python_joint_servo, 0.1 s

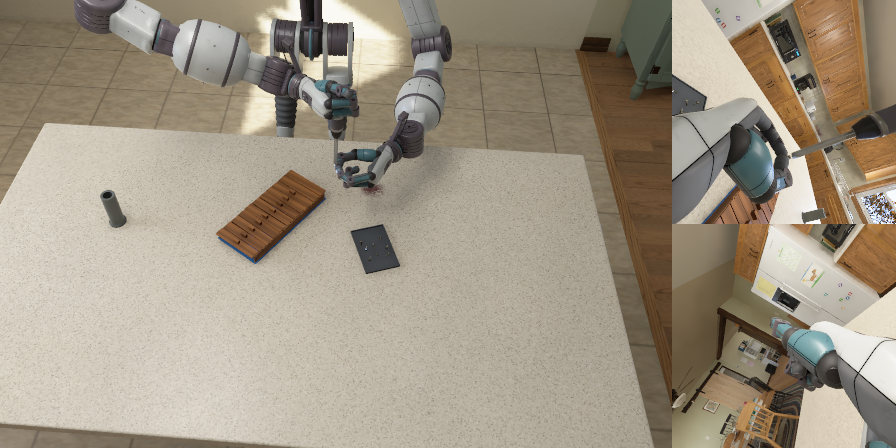R joints 94 32 -116 120 -49 -39 -139, 539 201 412, -12 99 5, 99 12 -5, 0, tips 85 117 98, 32 54 91, 7 51 86. L joints -1 23 -5 107 103 -34 18, 559 125 181, 16 -98 7, -98 -14 15, 0, tips 24 -49 133, 28 -64 135, 9 -54 86. Torso joints 559. Base. Camera 1721 210 1376, -63 -4 -77, -8 100 1
right.servo_j([1.648, 0.560, -2.017, 2.097, -0.857, -0.677, -2.434])
right.gripper.move(0.000)
right.move_thumb(0.085, 0.117, 0.098)
right.move_index(0.032, 0.054, 0.091)
right.move_middle(0.007, 0.051, 0.086)
left.servo_j([-0.016, 0.396, -0.088, 1.859, 1.794, -0.597, 0.317])
left.gripper.move(0.000)
left.move_thumb(0.024, -0.049, 0.133)
left.move_index(0.028, -0.064, 0.135)
left.move_middle(0.009, -0.054, 0.086)
torso.move(0.559)
base.move(0.000, 0.000, 0.000)

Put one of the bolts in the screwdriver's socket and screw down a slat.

right.servo_j([1.648, 0.557, -2.022, 2.096, -0.853, -0.680, -2.443])
right.move_thumb(0.083, 0.118, 0.098)
right.move_index(0.032, 0.054, 0.087)
right.move_middle(0.007, 0.052, 0.082)
left.servo_j([-0.017, 0.396, -0.087, 1.859, 1.794, -0.597, 0.316])
left.move_thumb(0.025, -0.051, 0.132)
left.move_index(0.028, -0.063, 0.134)
left.move_middle(0.009, -0.054, 0.087)
